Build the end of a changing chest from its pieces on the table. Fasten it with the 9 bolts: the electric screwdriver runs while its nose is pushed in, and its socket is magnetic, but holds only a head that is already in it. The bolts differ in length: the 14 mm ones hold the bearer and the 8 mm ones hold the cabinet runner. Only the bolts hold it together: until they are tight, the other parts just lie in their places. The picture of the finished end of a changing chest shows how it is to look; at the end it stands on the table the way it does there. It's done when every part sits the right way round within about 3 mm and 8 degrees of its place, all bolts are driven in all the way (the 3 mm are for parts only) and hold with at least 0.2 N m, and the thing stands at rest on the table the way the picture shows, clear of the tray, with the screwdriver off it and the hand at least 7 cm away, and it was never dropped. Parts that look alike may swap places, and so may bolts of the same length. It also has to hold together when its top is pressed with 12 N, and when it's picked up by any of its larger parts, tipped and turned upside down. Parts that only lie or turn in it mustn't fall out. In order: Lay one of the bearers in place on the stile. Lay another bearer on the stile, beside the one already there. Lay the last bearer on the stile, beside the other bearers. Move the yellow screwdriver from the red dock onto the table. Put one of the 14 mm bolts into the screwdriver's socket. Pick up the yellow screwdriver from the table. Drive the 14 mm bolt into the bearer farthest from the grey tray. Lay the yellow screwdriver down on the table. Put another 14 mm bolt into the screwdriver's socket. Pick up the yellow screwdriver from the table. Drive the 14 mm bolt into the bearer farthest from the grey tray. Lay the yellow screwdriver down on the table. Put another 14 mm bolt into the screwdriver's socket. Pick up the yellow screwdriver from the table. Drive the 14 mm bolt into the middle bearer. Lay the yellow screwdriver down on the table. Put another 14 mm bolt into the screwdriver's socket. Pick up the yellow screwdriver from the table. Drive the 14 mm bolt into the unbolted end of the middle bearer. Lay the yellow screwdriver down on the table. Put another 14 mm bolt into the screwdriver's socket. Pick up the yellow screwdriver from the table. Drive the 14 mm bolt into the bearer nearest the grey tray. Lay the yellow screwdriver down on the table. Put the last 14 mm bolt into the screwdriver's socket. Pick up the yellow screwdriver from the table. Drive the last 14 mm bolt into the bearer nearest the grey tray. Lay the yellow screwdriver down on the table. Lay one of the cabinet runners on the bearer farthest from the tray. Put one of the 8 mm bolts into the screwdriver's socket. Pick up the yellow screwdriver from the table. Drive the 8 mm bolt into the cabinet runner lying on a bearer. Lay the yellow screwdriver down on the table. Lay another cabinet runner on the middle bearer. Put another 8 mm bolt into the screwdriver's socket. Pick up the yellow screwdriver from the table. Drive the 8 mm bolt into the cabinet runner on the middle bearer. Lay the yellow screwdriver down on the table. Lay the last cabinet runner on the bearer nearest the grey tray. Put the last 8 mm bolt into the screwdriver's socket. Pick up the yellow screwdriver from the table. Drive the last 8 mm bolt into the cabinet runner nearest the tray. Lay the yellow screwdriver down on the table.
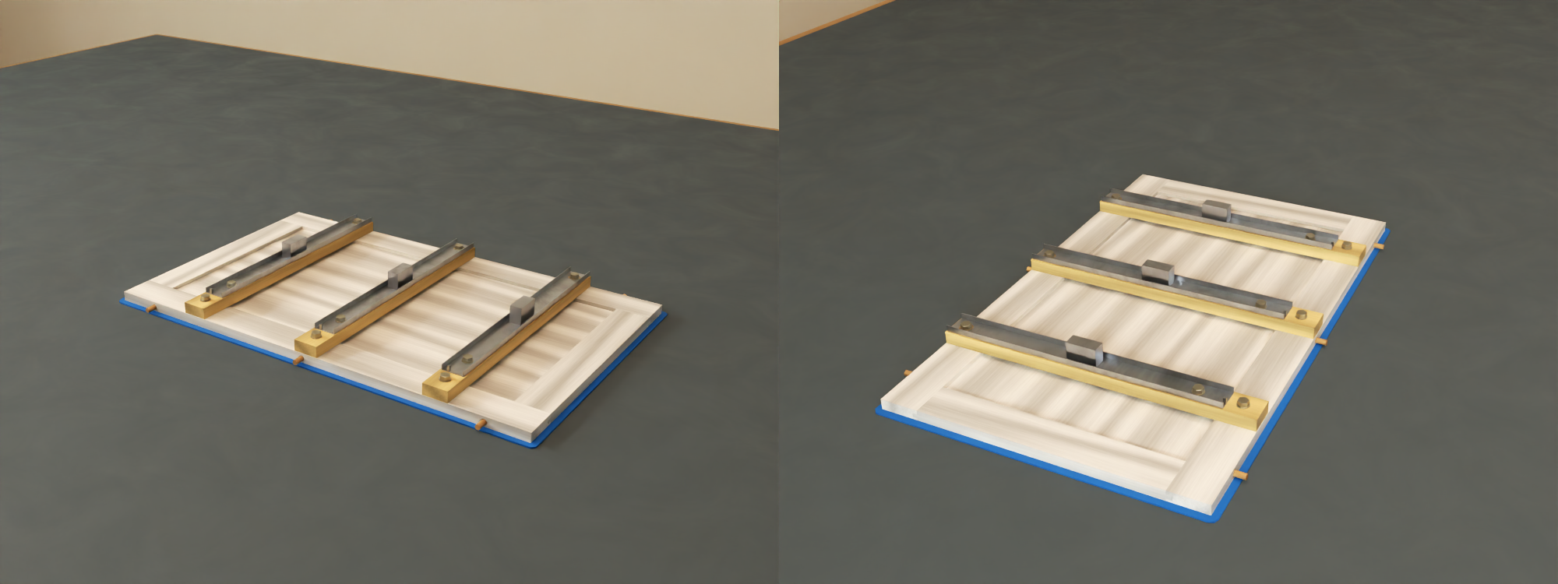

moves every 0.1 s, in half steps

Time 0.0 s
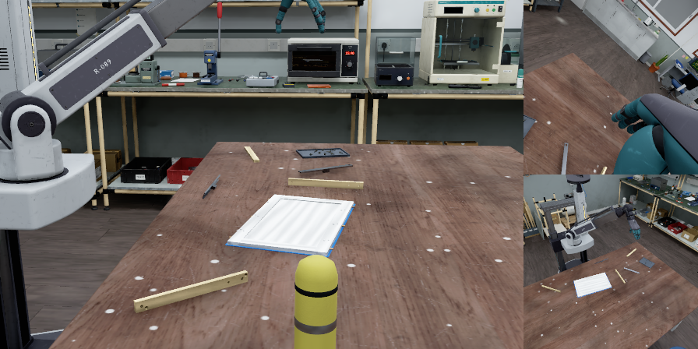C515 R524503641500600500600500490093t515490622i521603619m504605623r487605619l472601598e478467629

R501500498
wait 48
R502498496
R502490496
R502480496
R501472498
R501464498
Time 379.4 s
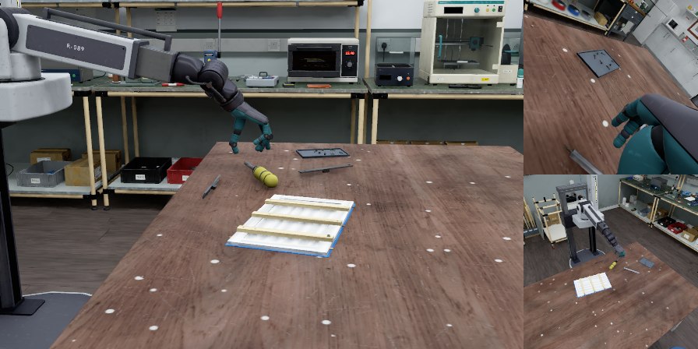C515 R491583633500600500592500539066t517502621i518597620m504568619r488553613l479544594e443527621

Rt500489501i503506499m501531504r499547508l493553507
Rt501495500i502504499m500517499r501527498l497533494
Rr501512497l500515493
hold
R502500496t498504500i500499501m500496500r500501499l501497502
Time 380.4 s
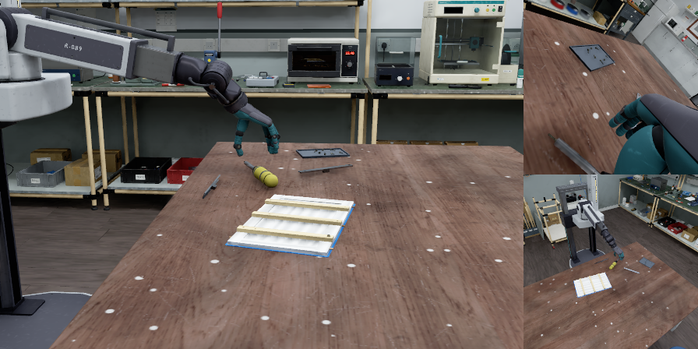C515 R494583626500600500592500539070t515505622i521592622m504588623r488592620l472588604e446528616

R522502448i500492501m500495500r500495500l500496502
R523500447t500501500i500492501m500496500r500496500l500499500
R522500448t500499500m500496500r500496500l500498501
R523500451t499499500
R520500456t500502500
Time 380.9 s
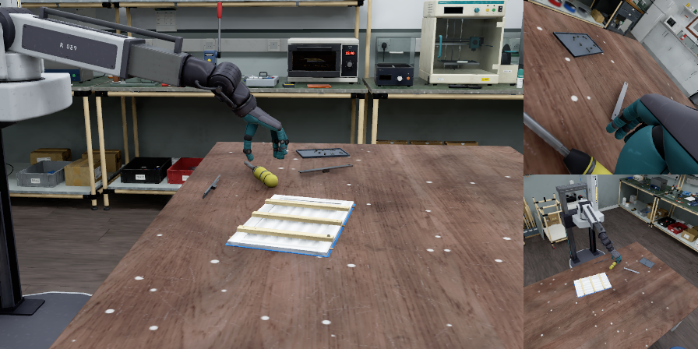C515 R500583613500600500592500539059t515509622i521583623m504584623r488584620l472585606e452528604

R514498469m500499500
R508500479498500499500t500507500i500497500m500497500
Rt500511499i500494500m500496500
Rt500511499i500494500
Rt500497500i500502500m500502500
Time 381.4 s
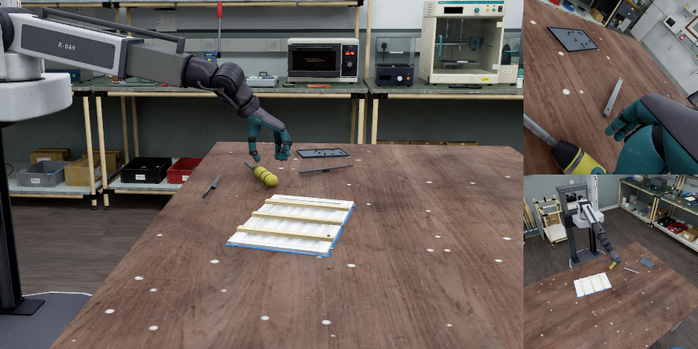C515 R502583609500600500592500539043t515521621i521578623m504580623r488584620l472585606e454528600

hold
hold
Rt500496500
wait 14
R501502498
R497508496500502500500
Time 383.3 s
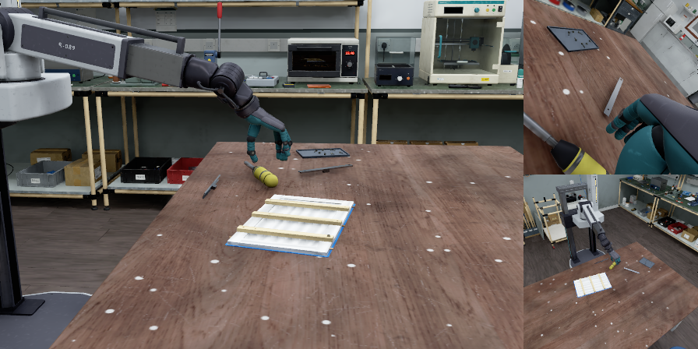C515 R502583609500600500592500539056t515512622i521582623m504583623r488584620l472585606e454528600

R494516495500504500500
R492528494500506500500
R492538494502508501500
R493538496
R497532496500504500500
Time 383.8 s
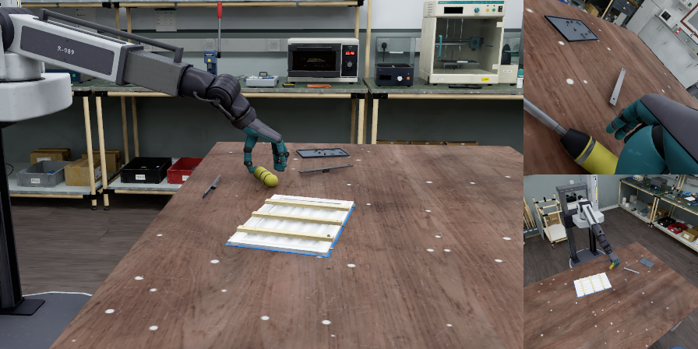C515 R500591607500600501594500534056t515512622i521582623m504583623r488584620l472585606e452534600

R499524497
R501514498
hold
hold
R500500500
hold
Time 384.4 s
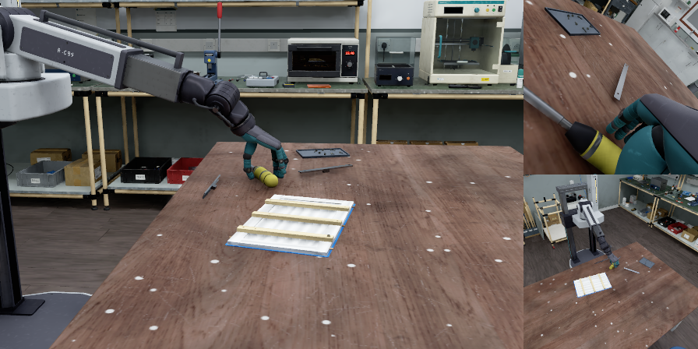C515 R499594607500600500594500533056t515512622i521582623m504583623r488584620l472585606e451537600

hold
hold
Rt500502500m500497500r500498500l501497501
Rt500504500i500498500m500495500r500496500l501495501
Rr500496500
Rt500504500m500495500r500495500l500496501
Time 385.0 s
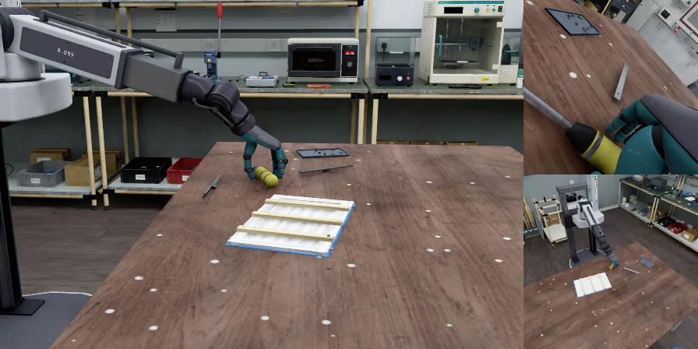C515 R499594607500600500594500533049t515515622i521581623m504579623r488580620l473580607e451537600

Ri500498500m500495500r500495500
Rm500495500r500495500l500498500
Rt500502500m500495500r500494500l500495501
Rt500502500i500499500m500495500r500494500l500495501
Rt500503500m500495500r500494500l500493501
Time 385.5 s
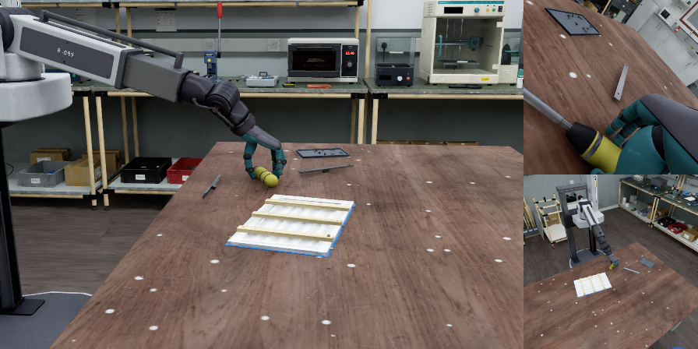C515 R499594607500600500594500533042t515518622i521579623m504571623r488571620l472574608e451537600

Rt500504500m500495500r500494500l500494500
Rt499500500m500495500r500494500l500497500
Rt500499500m500495500r500494500l500498500
Rm500495500r500494500l500496500
Rt500503500i500504500m500500499r500504500l500502500
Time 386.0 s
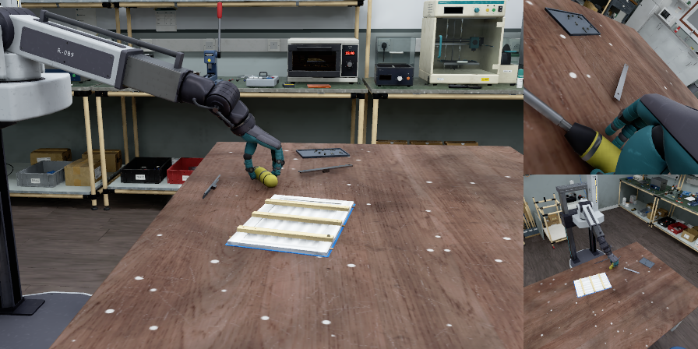C515 R499594607500600500594500533039t515518622i521579623m504565623r488564620l472568608e451537600

Rt500508499i500501500m500500499
Rt501512498i500499500m500499499
Rt501510498i500497500m500497499l500501500
Ri500497500m500495499r500499499
Rt500507499r500498499l500499500
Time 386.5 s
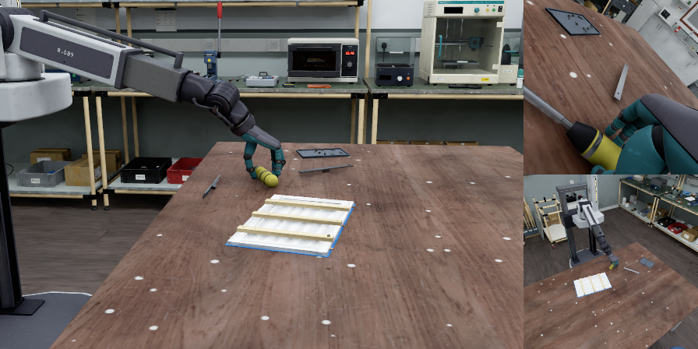C515 R499594607500600500594500533036t515522622i521578623m504567623r488569620l472571608e451537600

hold
hold
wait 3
Rt500504499m500497499
Rt500501500m500499500
Rt500499500i500501500m500501500r500501500l500501500
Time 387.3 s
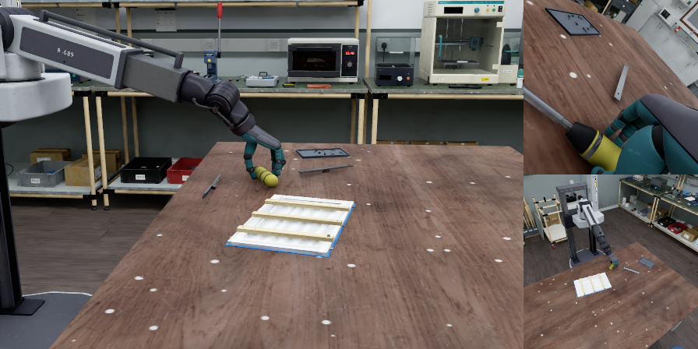C515 R499594607500600500594500533036t515520622i521578623m504566623r488568619l472570608e451537600

hold
Rt500499500i500502500m500502500r500502500l500502500
Rt500499500i500502500m500502500r500502500l500502500
Rt500496500i500505500m500505500r500505500l500505500
Rt500492500i500506500m500511500r500511500l500510498
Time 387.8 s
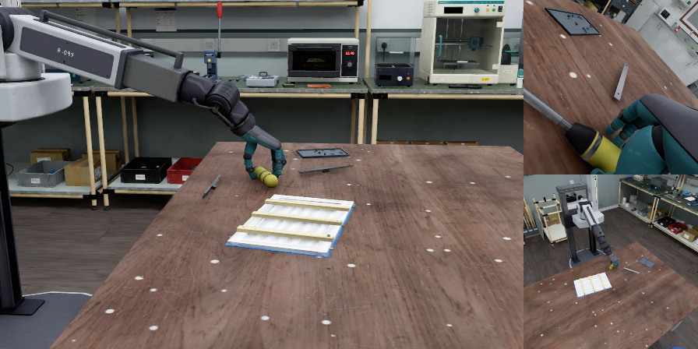C515 R499594607500600500594500533042t515518622i521580623m504569623r488571619l472573608e451537600

Rt500492500i500506500m500514500r500513500
Rt500495500i500502500l500508498
Rt500499500i500499500
Rt500501500l500503499
Rt500504500i500501500m500497500r500498500l500499500
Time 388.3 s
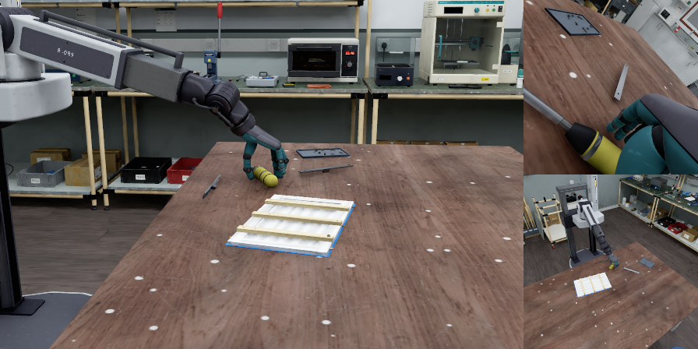C515 R499594607500600500594500533057t515511622i521584623m504583623r488583619l472584606e451537600

Ri500499500
hold
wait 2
Ri500499500l500501500
hold
Rl500505499
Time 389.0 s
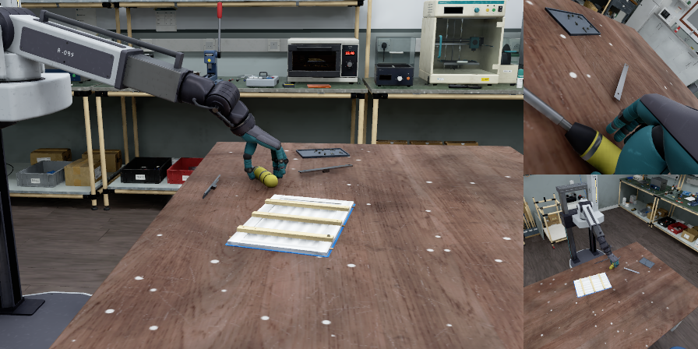C515 R499594607500600500594500533051t515515622i521582623m504580623r488581619l472583606e451537600

Ri500499500
hold
Rt500503500m500497500r500496500
hold
hold
Ri500503500
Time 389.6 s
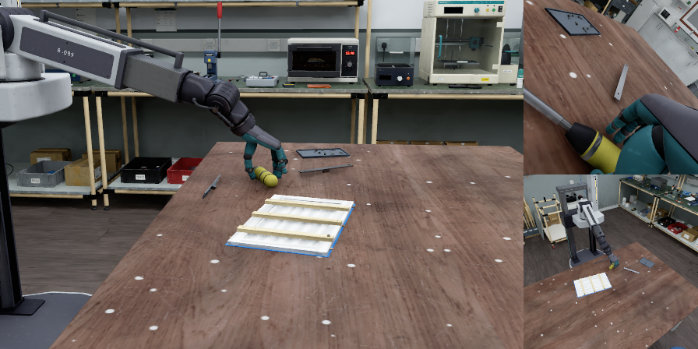C515 R499594607500600500594500533047t515518622i521583623m504577623r488577619l472587605e451537600

Rt500501499i500502500m500499499
Rt500506499i500499500m500497499
Ri500497500
Rr500498500
Rt500504499i500498500m500498500
Rt500504499r500498500
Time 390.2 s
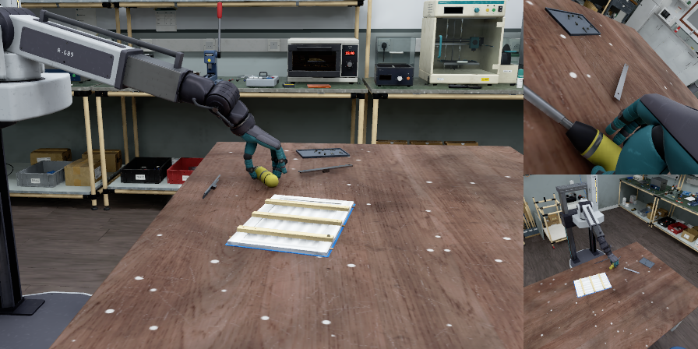C515 R499594607500600500594500533040t515522621i521580623m504574622r488576619l472587605e451537600

Rt500505499i500498500m500498500r500497500
Ri500498500m500498500
Rt500503500
Rt500502500i500498500m500498500r500498500
Rt500503500i500498500m500497500
Rr500498500
Rt500507499i500495499m500493499r500496500
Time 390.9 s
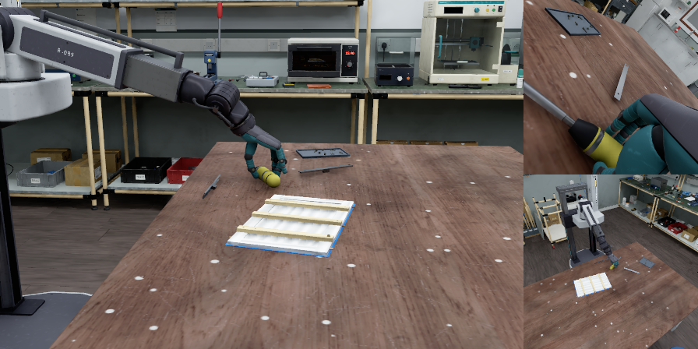C515 R499594607500600500594500533034t515526621i521577623m504572623r488572619l472587605e451537600

Ri500495499r500494500
Rr500499500
Rr500499500
Rt501507498r500498500
R501502498500500500500r500498500
hold
Ri500499500r500498499
Rt501515496i500495500m501491498r500497499l500499500
Rt502527490i500488498m501488497r500495499
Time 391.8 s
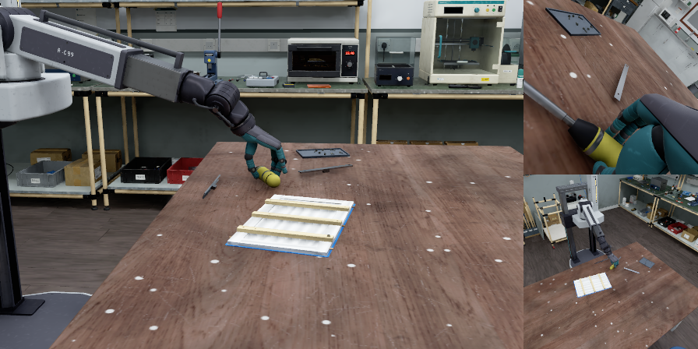C515 R499594607500600500594500534030t516526621i521572623m504571623r487571620l472587605e451537600

Rt504534484i500483496m501485495
Rt504534484r501494499l500502499
Rt504534484i499483496m500483495l500503499
R500500500l500504499
Rl500505499
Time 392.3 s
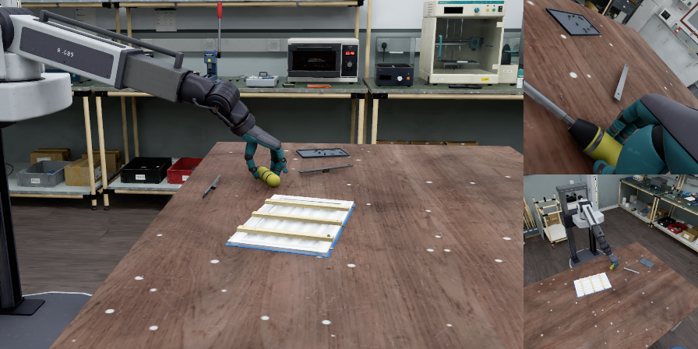C515 R499594607500600500594500534028t516528621i521571622m504571624r488571620l472588604e451537600

Ri500483496l500503499
Rl500499500
Rl500499500
Rl500501500
Rm501483494l500503499
Rr500494499l500503499
Rl501500500
hold
Rl500498501
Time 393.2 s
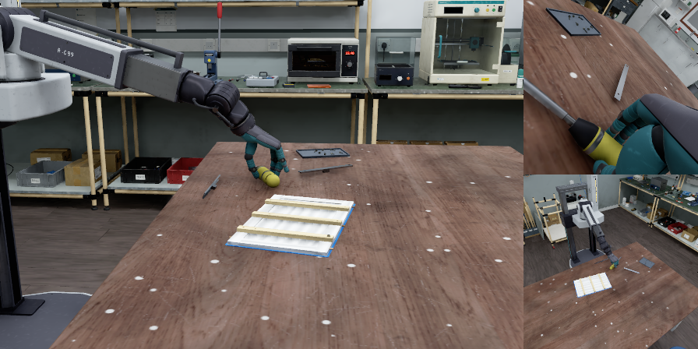C515 R499594607500600500594500534028t516528621i520571622m503570624r487570620l472592603e451537600

Rt503534484l500498501
hold
Rl500498501
hold
Rl500498501
Rl500498501
hold
Rl500498501
Rm501483493
Rl500498501
Rl500498501
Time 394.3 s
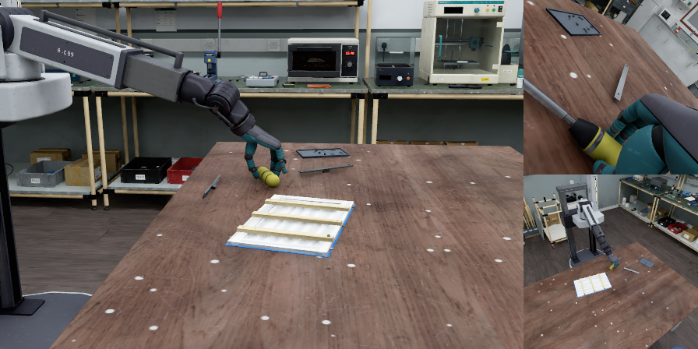C515 R499594607500600500594500534028t516528621i520571622m503570624r487570620l472587605e451537600

hold
Rl501498501
hold
Rl500498501
hold
R501496498t502534484l500498500
R501490498l500498500
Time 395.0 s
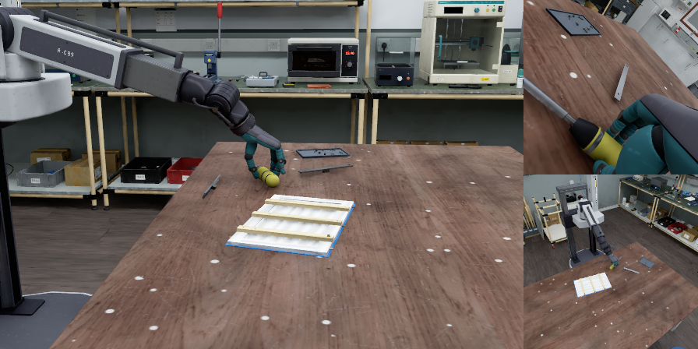C515 R499594607500600500594500534028t516528621i520571622m503570623r487569620l472583606e451537600

R501474498
R500456500l500499501
R500442500l501488502
R501434498
R501442498l500499500
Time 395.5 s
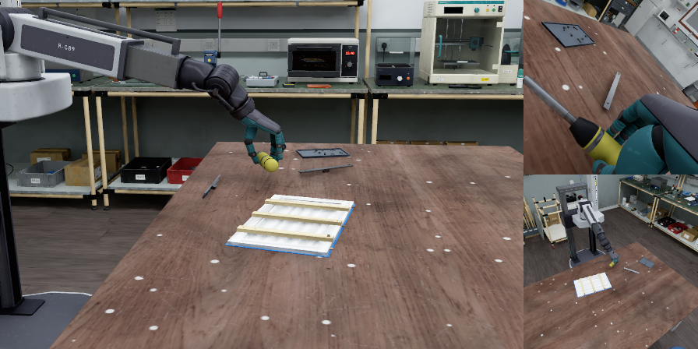C515 R499582607500600500594500533028t516528621i520571622m503570623r487569620l473573608e451527600

R501456498l500501500
R500476500
R500488500t500535483l500498500
hold
hold
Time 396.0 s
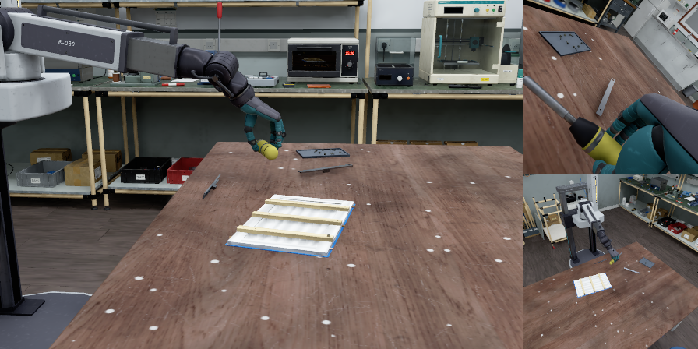C515 R499576607500600500594500533028t516528621i520571622m503570623r487569620l472573608e450522600

Rl500497500
Rl500496500
B504502500
Ri500484496l500497500 B515506500
Rl500497500 B528511500
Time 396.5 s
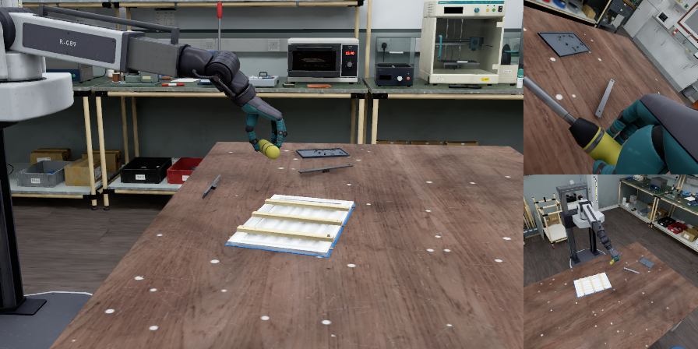C515 R501576608500600500594499533028t516528621i520571622m503570623r487569620l472569608e453522601

B539516500
R506502501m502483494l500497500 B547520500
B553523500
Rt500535483 B556524500
R500498500l500501500 B555522500
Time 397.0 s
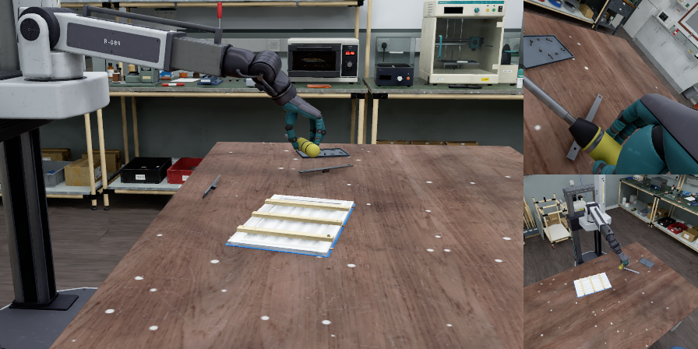C515 R528576616500600500594500533028t516527621i520571622m504570623r488569620l472565608e480522609

B550520500
Rr500494499 B542518500
Ri500484497 B531513500
Rl501499500 B518507500
hold
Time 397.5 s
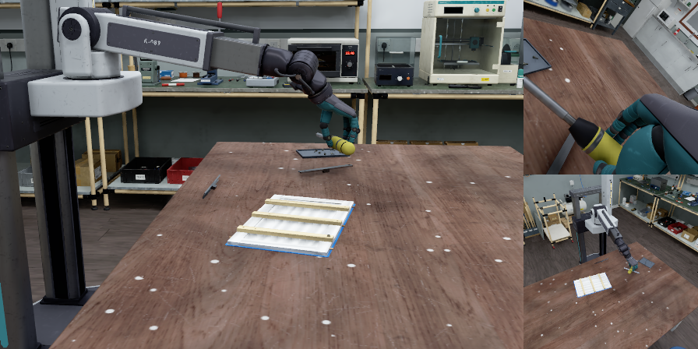C515 R548577622500600500594500533028t516528621i521571623m504570624r487570620l472566608e500522615

Rt500534483r501493498
Ri500484496
Rl500501500
Rr501494498
hold
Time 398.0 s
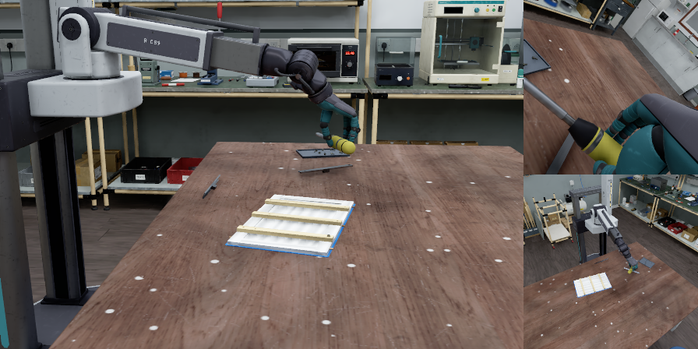C515 R549576622500600500594500533028t516528621i521570623m505570624r488570620l473566608e500522615

Rl500499500
Rr500495499
hold
hold
Rm500482493l500501500
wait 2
Rt500533485i500486497m501483493l500499500
R496496491498504499500t499529487i500488498m501484494
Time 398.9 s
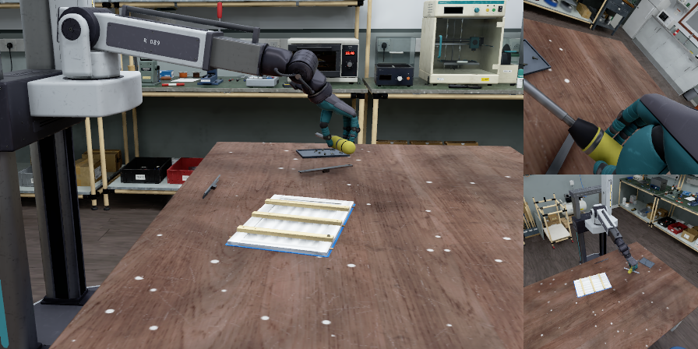C515 R548576622500600500594500533028t515527621i521570623m504570624r488570620l473566608e500522615

R490494479496508498500t499527488i500489498m501485494r500496499
R481492463494516499500t499526489i499490498
R472490450491522500500t498524490i499491498m500486495l500501500
R465486442487526498500t498523491
R462486438487528498500i500492498
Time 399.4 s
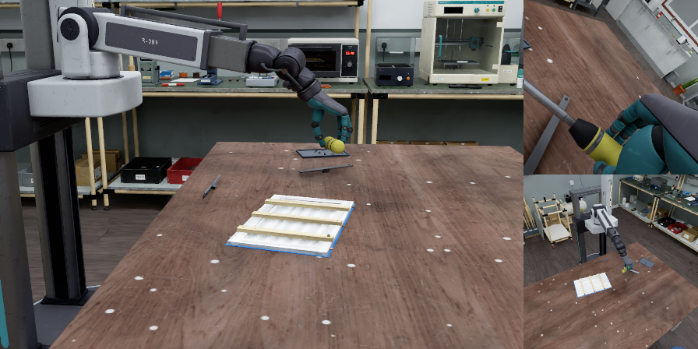C515 R541574610501600492599500516028t515527621i520571623m503570623r487570619l473567608e492520613

R461486435487528498500t498522492r501497499l500499500
R462486434487528500500i501492499
R461488435486528502500
R460488437486528502500i500493499r500498500
R458488436486528502500m501487495l500501500
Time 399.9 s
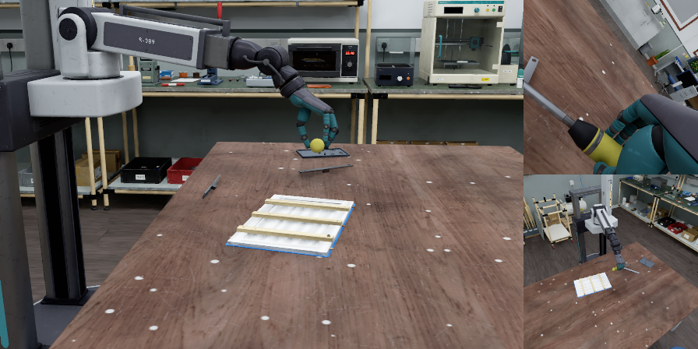C515 R532572594498598482600501492029t515527621i521571623m503570623r488570619l473566608e482518610

R458488436487530503500t499522492
R459488434487530504500r500497499
R459488434487528504500r500496499l500499500
R458488436487528504500
R457488435486528506500r501497500
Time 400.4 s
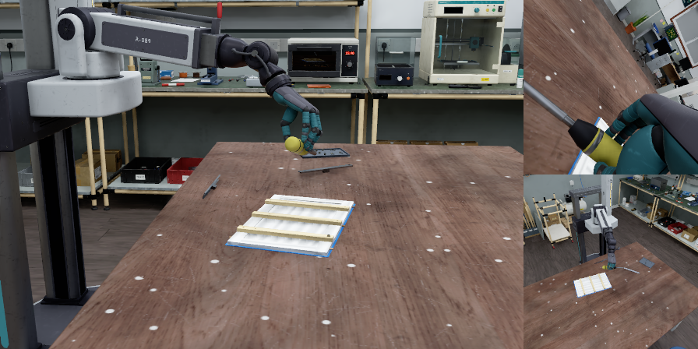C515 R520569577490596473594501467029t514527621i521571623m504570623r487570619l473567608e475516606

R457488435487528507500
R456488437487530507500t500522492
R456490437487530507500r500496499
R455490439488528510500
R455488439488528510500
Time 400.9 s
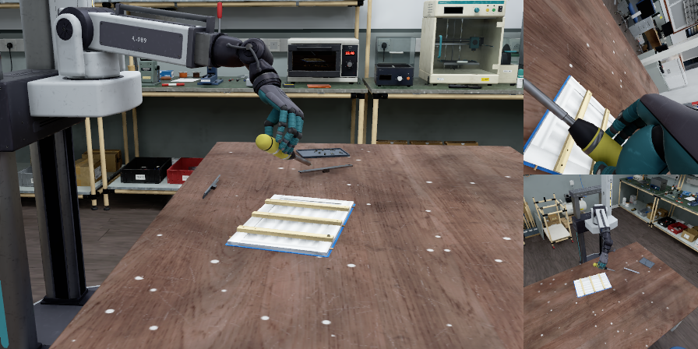C515 R507566560476592468582502443029t515527621i521571623m504570623r488569620l473566608e473516600

R453486438488530510500l500501500
R453486438490528511500r500498499
R453486438490528511500
R452484440490528511500
R450484439490530511500r500498500l500499500
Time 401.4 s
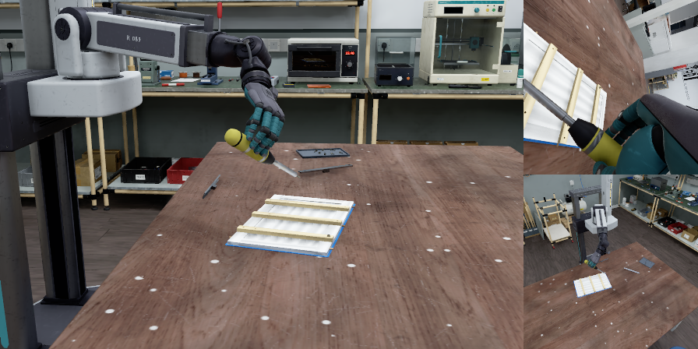C515 R494563544460586469565502424028t515527621i521571623m504570623r488570619l473567608e472515591

R452484440492530512500r500499500
R451484441494528512500
R453484442494528512500r500498500
R452484444494528512500l500501500
R450486443493528514500
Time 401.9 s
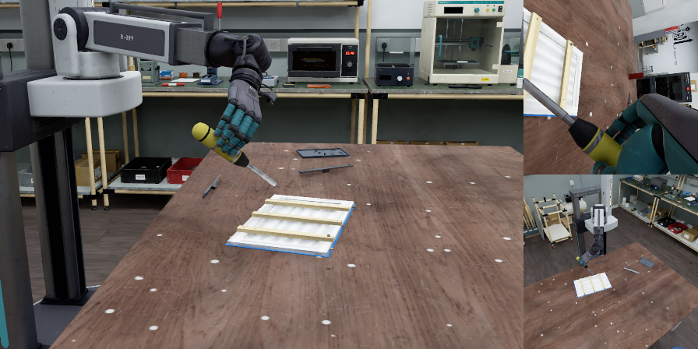C515 R478559527443579478540502408028t515527621i521571623m504570623r487570620l473566608e473514579

R448486444495528515500r500497499
R448486444495530513500
R449488445495530513500l500499500
R452498449497528514500m501487495
R453508451498526513500r501498500
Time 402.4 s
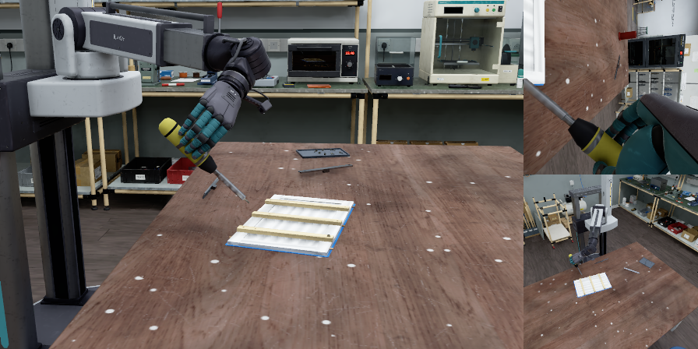C515 R464557513431572492514503401028t515527621i521571623m504570623r487569619l473566608e474515563

R465512464499520511500
R477514475498512508500l500501500
R490508488500506504500
R497502496
Rl499500500
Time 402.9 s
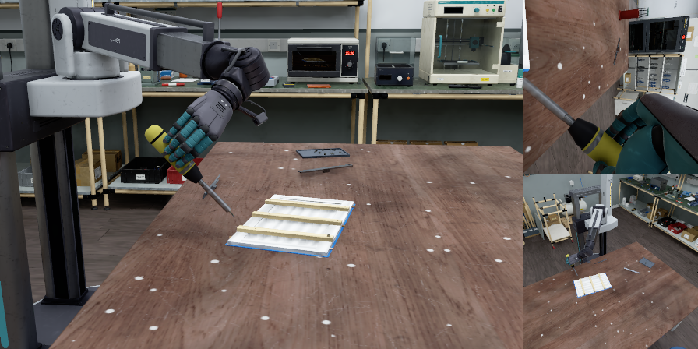C515 R459560509427568498506503400028t515527621i521571623m504570623r488570620l473567608e474519555

hold
hold
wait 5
Rt499523491
hold
hold
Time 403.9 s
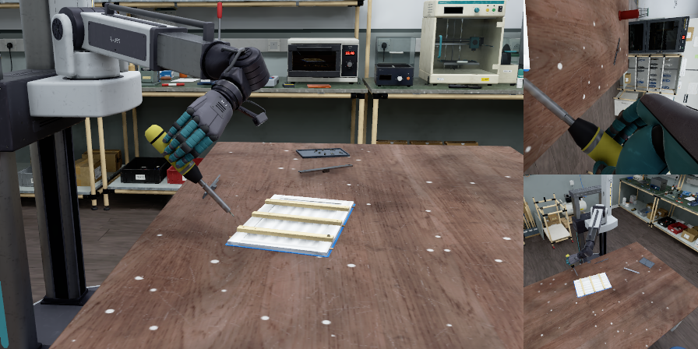C515 R459560509427568498506503400028t515527621i521571623m504570623r488570620l472567608e474519555

Ri500493499r500497499
Rt499522492
hold
Rr500498500
hold
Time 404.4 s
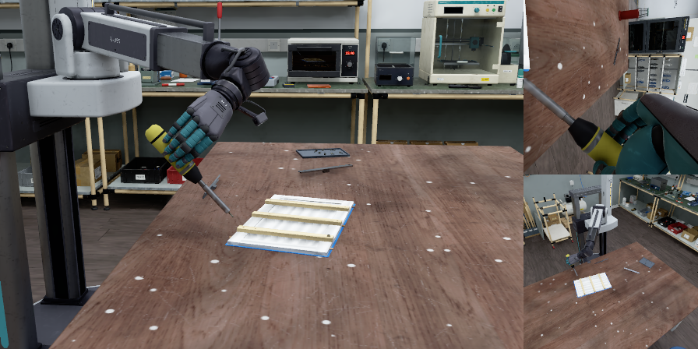C515 R459560509427568498506503400028t516527621i521571623m504570623r488570619l472567608e474519555

hold
Rr500497499
hold
Rm500486495
hold
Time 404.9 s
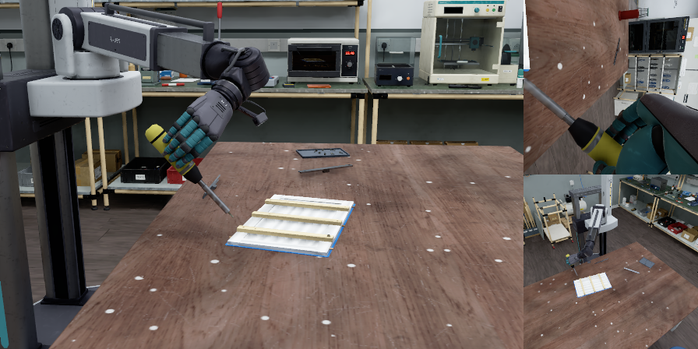C515 R459560509427568498506503400028t516527621i521571623m504570623r488570619l472567608e474519555

Rr500498500
hold
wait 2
Rr500497499
hold
hold
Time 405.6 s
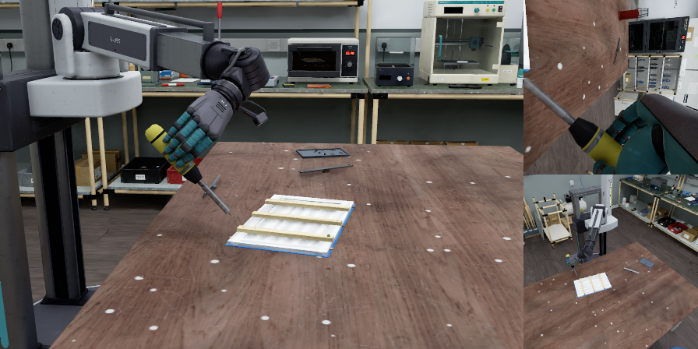C515 R459560509427568498506503400028t516527621i521571623m503570623r488569619l472567608e474519555

Rr500498500
hold
hold
Rr500497499
hold
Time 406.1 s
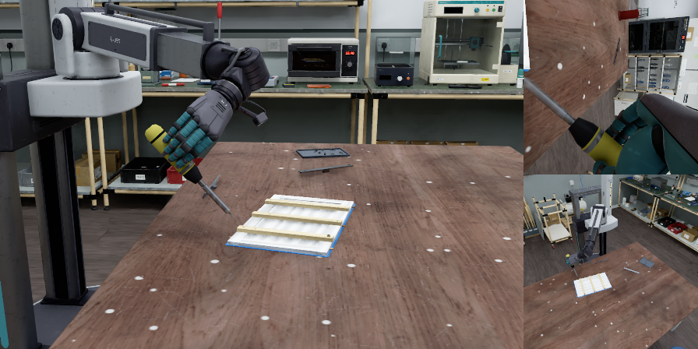C515 R459560509427568498506503400028t516527621i521571623m503570623r487570620l472567608e474519555

R505504503
R511510505r501498500
R514514507
R516516508500498500500
R514516507t498522492
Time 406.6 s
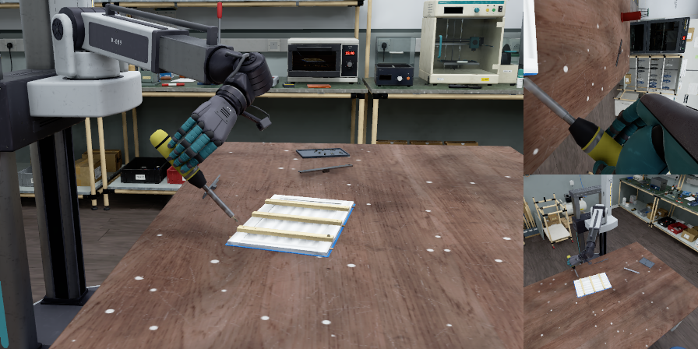C515 R461563510427568497506503400028t516527621i521571623m503570623r488570620l472567608e476521556

R511512505r500497499
R507504504501500498500
R504500502
hold
Rr500498500
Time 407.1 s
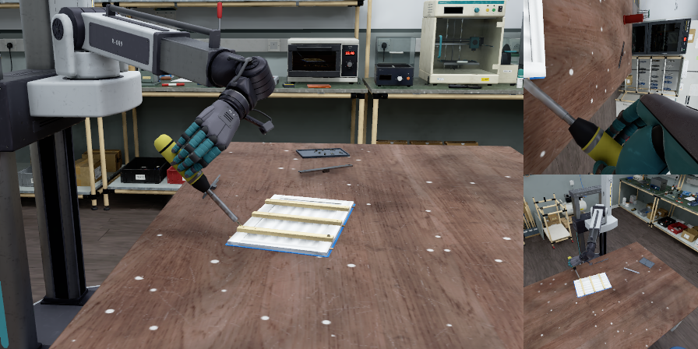C515 R463565511428569497507503400028t516527621i521571623m503570623r488569619l472567608e477523557

hold
hold
Rr500497499
hold
hold
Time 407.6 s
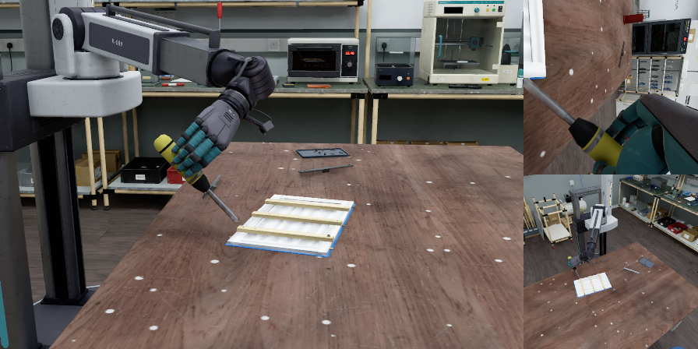C515 R463565511428569497507503400028t516527621i521571623m503570623r488569620l472567608e477523557

Rr500498500
hold
hold
Rr500497499
hold
